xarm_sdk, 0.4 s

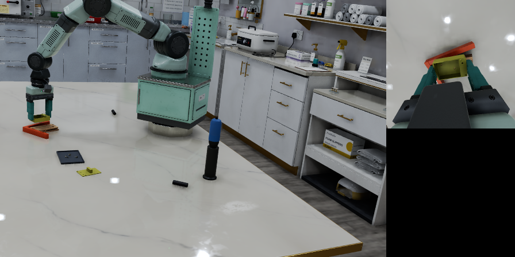R 331 -437 59, 0 0 -100, -93 36 -1, 67. Camera 1778 732 598, -90 -32 -29, -36 93 10
arm.set_servo_cartesian([331.3, -436.5, 59.2, -179.7, -0.2, -111.0])
arm.set_gripper_position(603)

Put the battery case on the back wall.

arm.set_servo_cartesian([334.2, -433.0, 58.0, -179.5, -0.1, -110.4])
arm.set_gripper_position(513)
